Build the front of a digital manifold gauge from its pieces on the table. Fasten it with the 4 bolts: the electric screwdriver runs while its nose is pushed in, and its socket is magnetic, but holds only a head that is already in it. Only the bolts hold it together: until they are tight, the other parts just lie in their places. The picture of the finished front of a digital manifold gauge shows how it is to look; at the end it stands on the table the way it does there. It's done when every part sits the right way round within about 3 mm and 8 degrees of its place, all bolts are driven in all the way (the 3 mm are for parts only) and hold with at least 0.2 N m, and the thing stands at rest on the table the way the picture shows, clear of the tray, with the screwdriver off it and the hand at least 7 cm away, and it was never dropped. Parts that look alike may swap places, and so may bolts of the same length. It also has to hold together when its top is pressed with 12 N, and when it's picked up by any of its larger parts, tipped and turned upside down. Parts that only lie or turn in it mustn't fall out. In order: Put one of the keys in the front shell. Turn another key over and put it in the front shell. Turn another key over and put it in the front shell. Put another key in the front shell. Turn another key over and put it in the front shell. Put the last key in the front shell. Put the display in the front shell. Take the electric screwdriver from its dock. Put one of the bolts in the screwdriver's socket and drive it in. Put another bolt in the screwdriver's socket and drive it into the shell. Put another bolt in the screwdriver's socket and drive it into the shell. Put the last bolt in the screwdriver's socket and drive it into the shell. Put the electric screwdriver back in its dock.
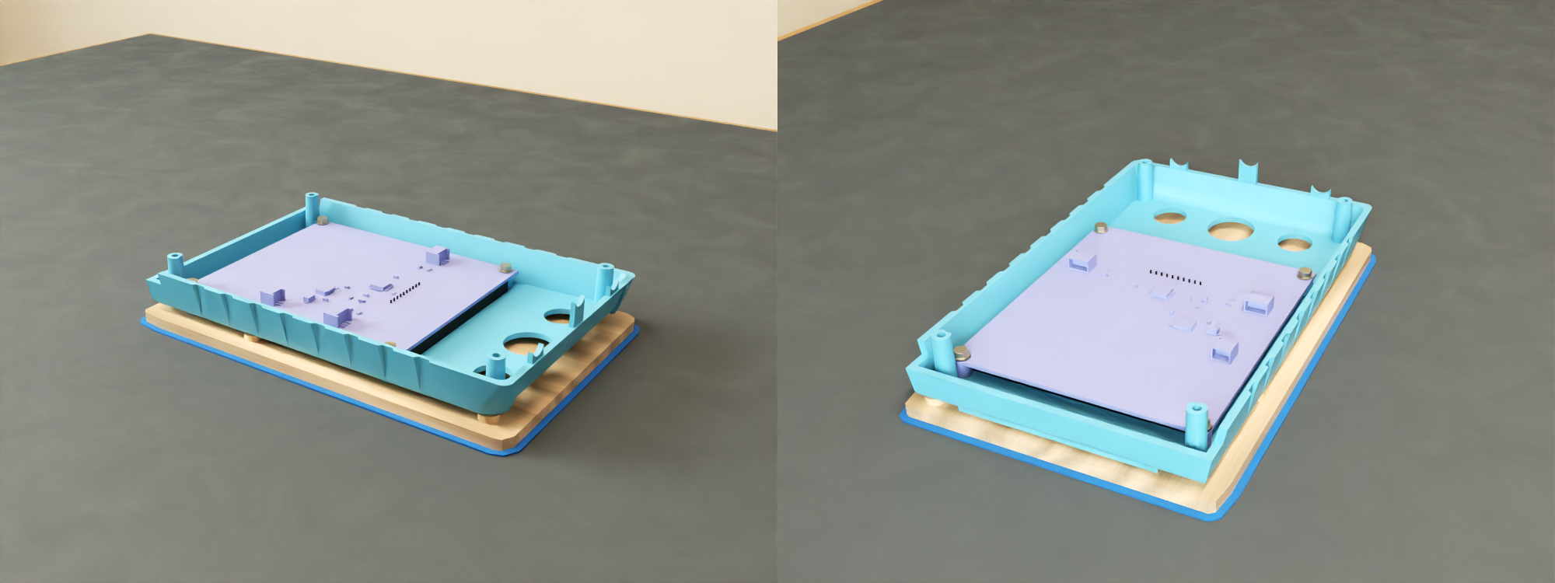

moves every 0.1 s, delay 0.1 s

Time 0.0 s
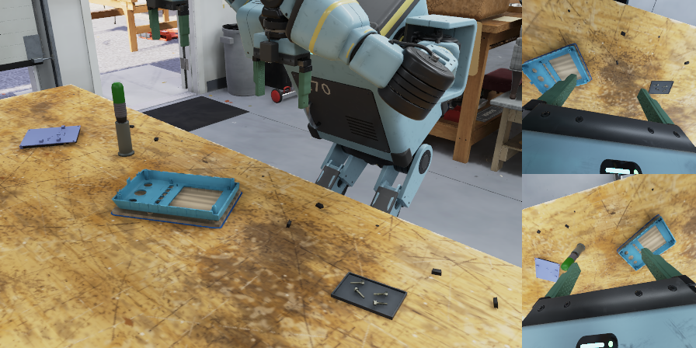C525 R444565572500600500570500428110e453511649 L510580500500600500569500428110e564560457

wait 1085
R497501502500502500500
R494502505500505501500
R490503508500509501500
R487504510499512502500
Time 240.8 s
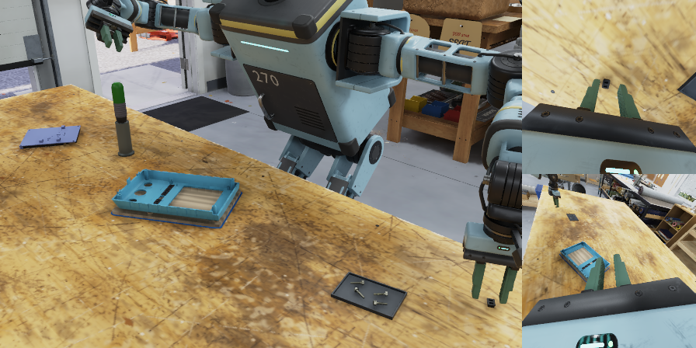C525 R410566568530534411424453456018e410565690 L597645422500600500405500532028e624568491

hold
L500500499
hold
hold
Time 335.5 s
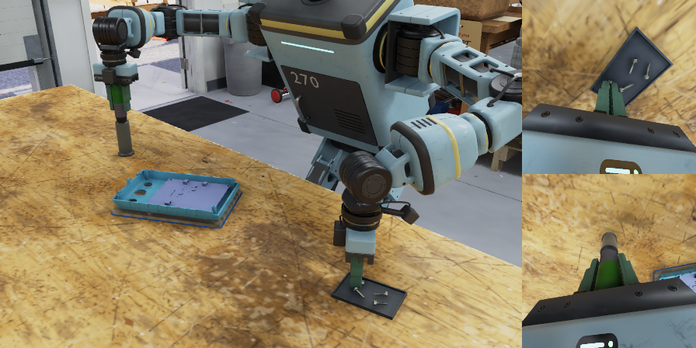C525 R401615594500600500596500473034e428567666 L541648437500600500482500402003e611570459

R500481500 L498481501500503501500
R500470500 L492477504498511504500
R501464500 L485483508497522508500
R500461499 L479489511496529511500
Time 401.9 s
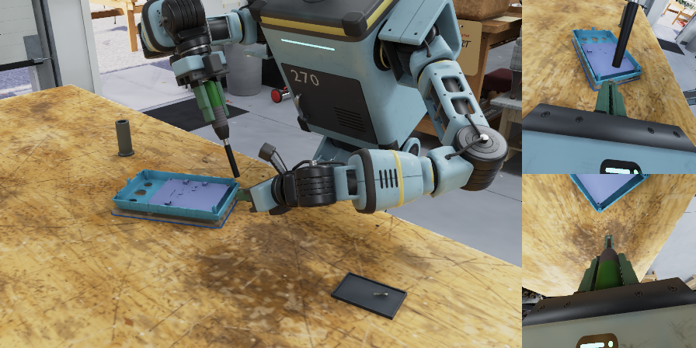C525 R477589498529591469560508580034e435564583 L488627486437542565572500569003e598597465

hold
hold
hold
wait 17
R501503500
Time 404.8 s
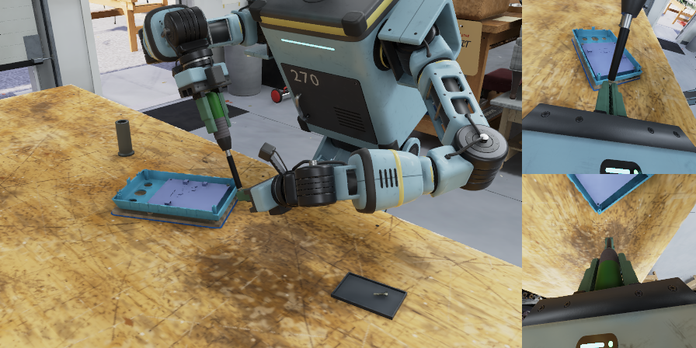C525 R478595497529591469560508580034e436567583 L488627486437542565572500570003e598597465

R501500499504512496500e500496499
R501500499506520494500
R501500500508525491500
R501500500509528490500 L500498501
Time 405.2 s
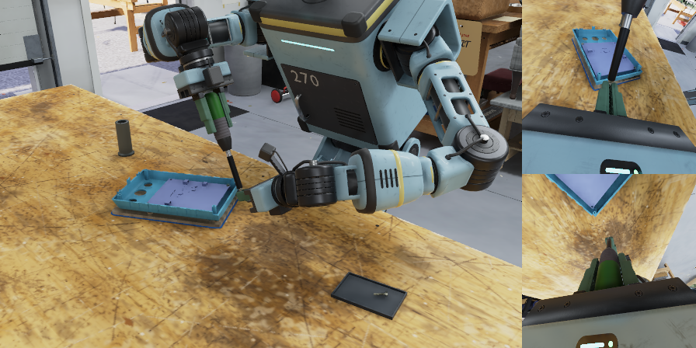C525 R478594496529591469579495561034e436566582 L488627486437542565572500570003e598598465

R501501500509529490500
R500501500509530490500
R500501500509530490500e500497501
R500501500510529490500
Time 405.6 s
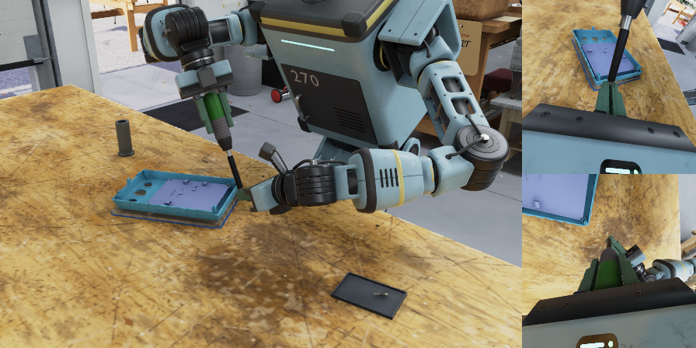C525 R479594496530590469595473513034e436566583 L488626486437542565572500570002e598597465

R500500500510529490500
R500502500510530490500
R500499500509529491500
R500500500506520493500
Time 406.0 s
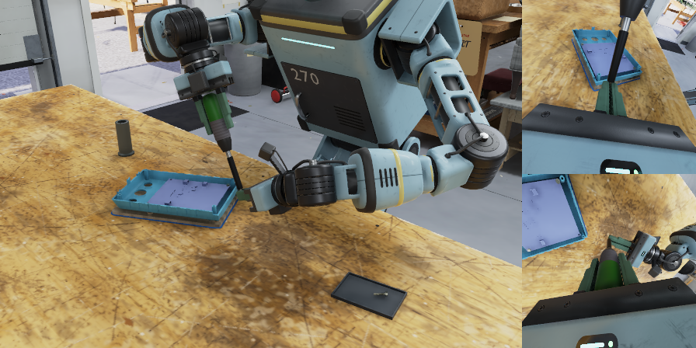C525 R479595496530591469589462473034e436566583 L488627486437542565572500570002e598597465

R500500500502509497500
hold
hold
hold
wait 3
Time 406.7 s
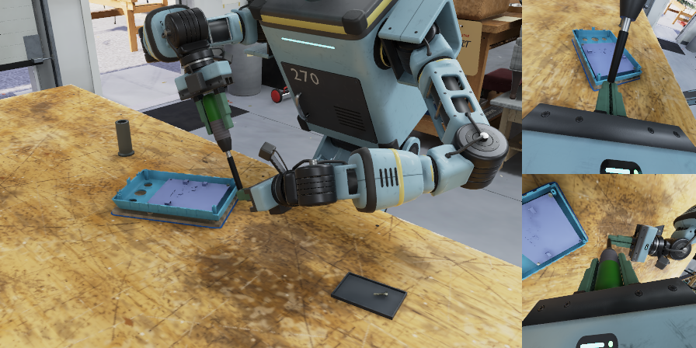C525 R479595496530590469585460466034e436566583 L488627486437542565572500570002e598597465

hold
hold
hold
hold
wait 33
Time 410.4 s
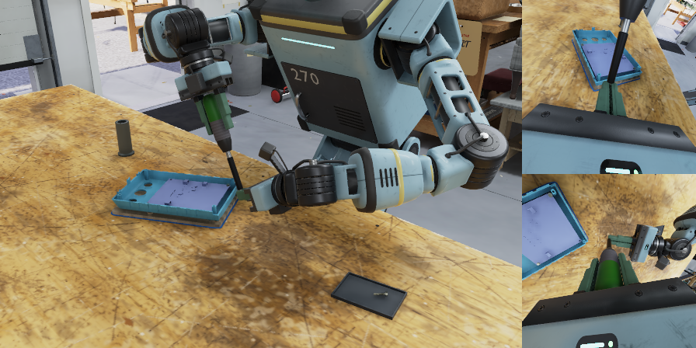C525 R479595496530590469585460466034e436566583 L488627486437542565572500570002e598597465

hold
hold
hold
hold
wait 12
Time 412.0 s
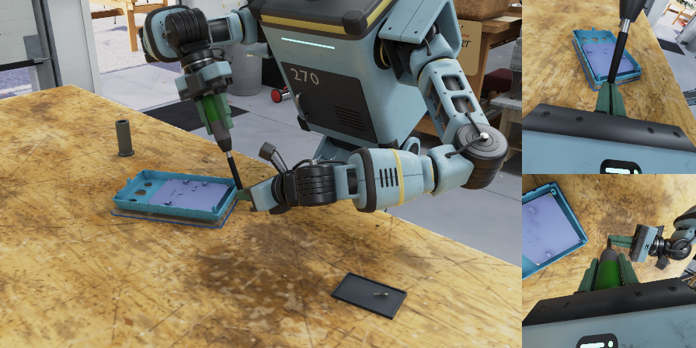C525 R479595496530590469585460466034e436566583 L488627486437542565572500570002e598597465

hold
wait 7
L500500500500500500514
L500501500500500500511
hold
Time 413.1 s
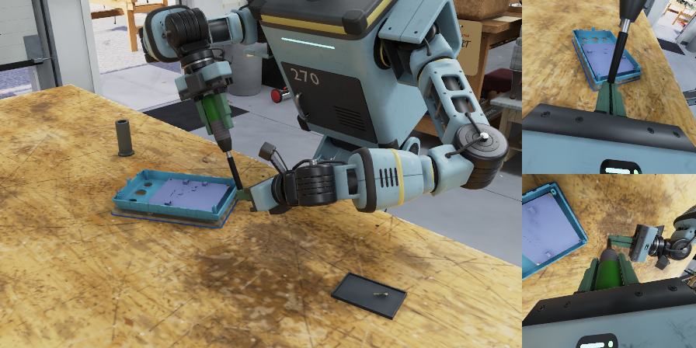C525 R479595496530590469585460466034e436566583 L488627486437542565572500570013e598597465

R500499500
hold
R499495502 L505497495500499499500
R496488505e497490503 L513493487502497496500
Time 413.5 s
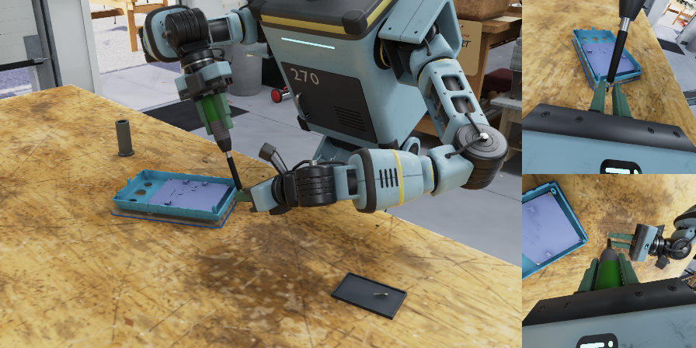C525 R478594497530590469585460466034e436566583 L490626485437542565571499570013e599597465

R490486511502500502500 L518493481505491491500
R483490519504500504500 L519497480509484484505
R476496527506501505500 L518501480512479479500
R470502534508501507500 L518503481513477476500
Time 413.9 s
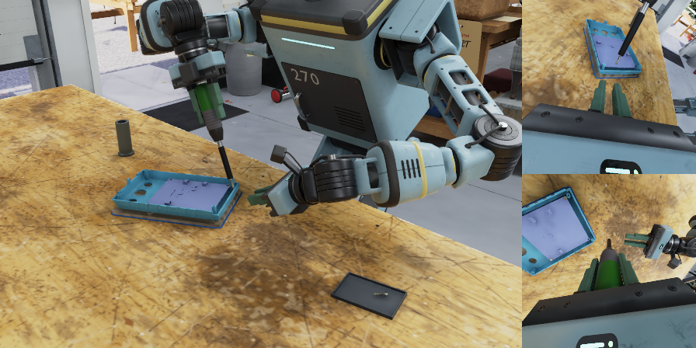C525 R471591504525593474587467463034e432562588 L497625477434549557552476582013e608590463

R467506538509501508500 L519504481514476475500
R465508540510501509500e486493527 L519505480515475474503
R464509541510501509500 L520505480516474473500e511481497
R463509541510501509500 L521505481516473473500
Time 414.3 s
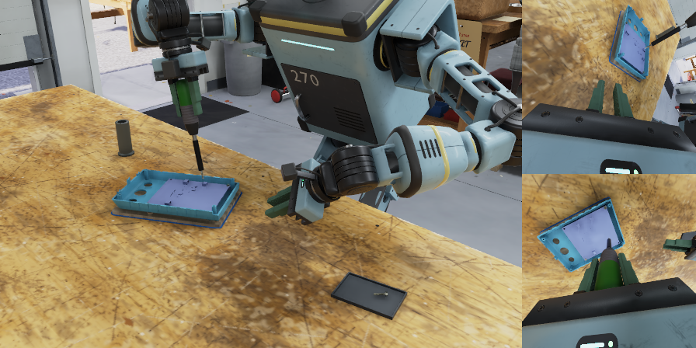C525 R457595521512598487589484458034e426560600 L505628469437563545505446584017e614582462

R465508538509501509500 L521504480515471473500
R469513535509501508500 L523507481515470473500
R478515525506500505500 L522505480515469476500
R489517512503500503500 L522505480514468477503
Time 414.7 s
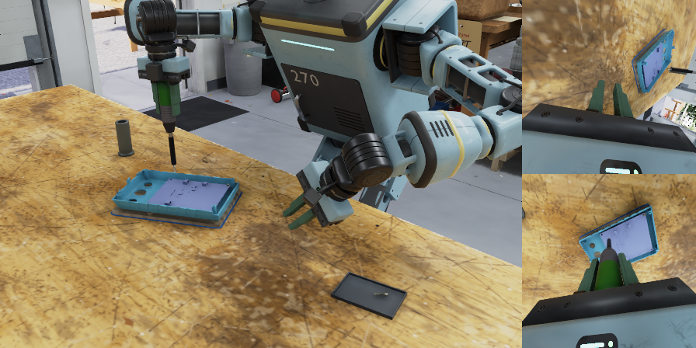C525 R444600536501600498590498456034e423560610 L515629460447577534449438559017e617576462

R496513504 L522505480513466478500
R500506501 L522504480512465479500
L522504480511464481500
L522504480510463482500
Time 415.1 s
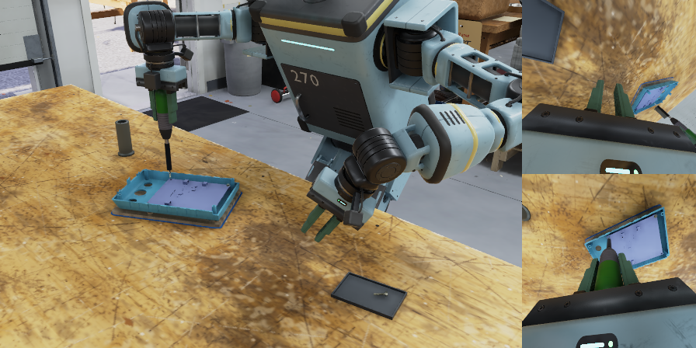C525 R443604537500600499590500456034e423562610 L524631451457587524412453511020e620573463

L522504480508462483500e506491501
L522504480506461484503
L521504480504461485500
L521504481503461486504
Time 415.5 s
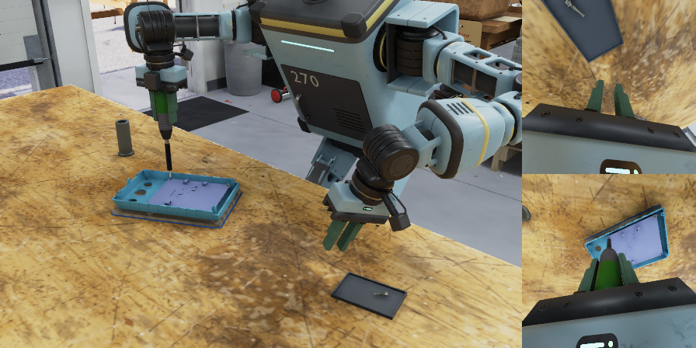C525 R443603537500600499590500456034e423562610 L535633441470595510417479449024e622570463

L521504481503461486500
L521504481502462487500
L520504482502464487500
L520505484502466488500
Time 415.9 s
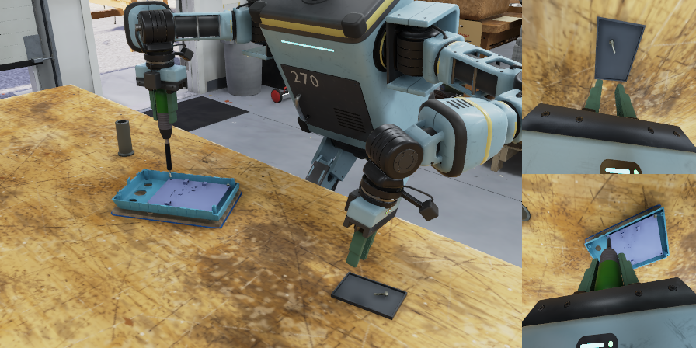C525 R443603537500600499590500456034e423562610 L543635434485599501449493414024e622570463

L518507486502469489505
L517510487502471489500e491499497
L512514491501479492497
L506517495500490496500
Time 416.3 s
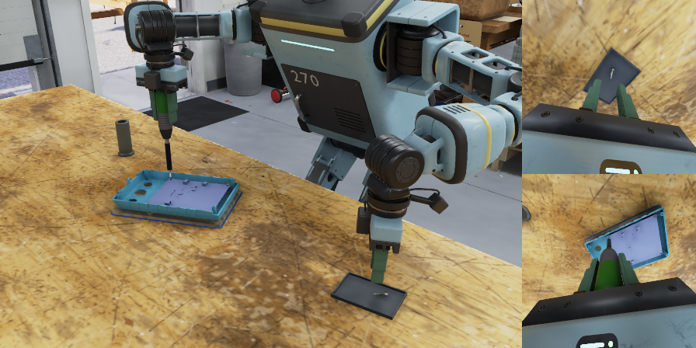C525 R443603537500600499590500456034e423562610 L549639429499600500487500401028e618570462

L502515499500497499500
hold
L500501500
hold
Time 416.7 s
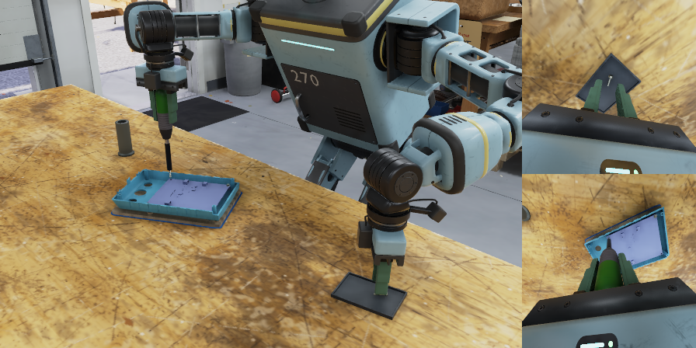C525 R443603537500600499590500456034e423562610 L550643428500600500490500401026e618571462

hold
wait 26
L500500500500500500485
L500501500500501500500
L500502500
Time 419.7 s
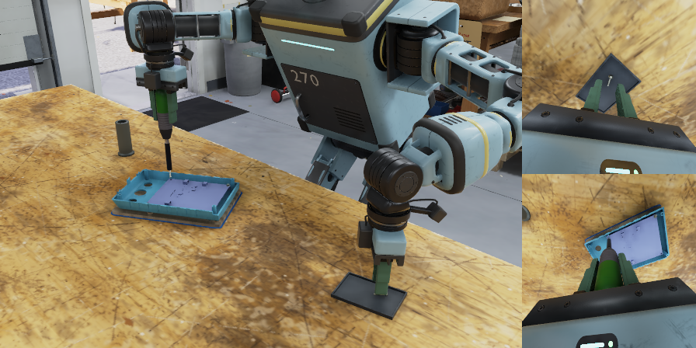C525 R443603537500600499590500456034e423562610 L550643428500600500489500401011e618571462

L500503500500502500500
L500504500
L500504500500501500500
L500505500500501500500
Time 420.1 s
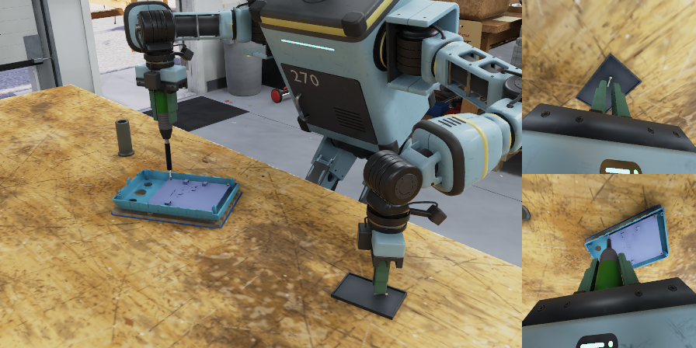C525 R443603537500600499590500456034e423562610 L550645428500600500487500401011e617572462

L500506500
L500506500
L500505500
L500505500
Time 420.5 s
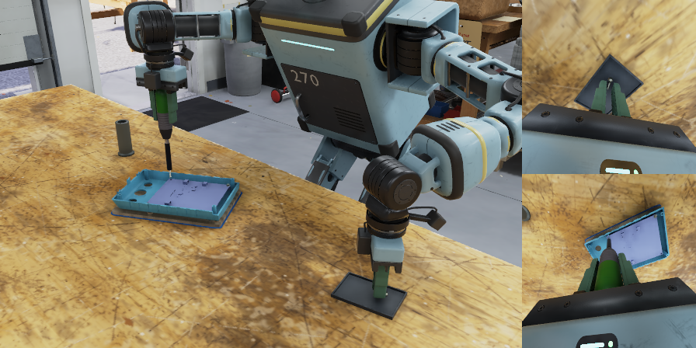C525 R443603537500600499590500456034e423562610 L550647428500600500487500401011e617573462

L500505501
L500505501
L500500500
hold
